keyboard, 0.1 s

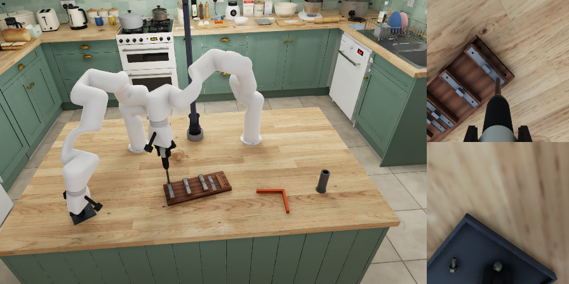R -618 997 848, -21 98 5, -25 0 -97, 8. L -242 791 1004, 0 100 -1, -90 0 43, 34. Camera 1028, -2 60 80, 100 3 0

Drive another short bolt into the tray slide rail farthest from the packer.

L> x34
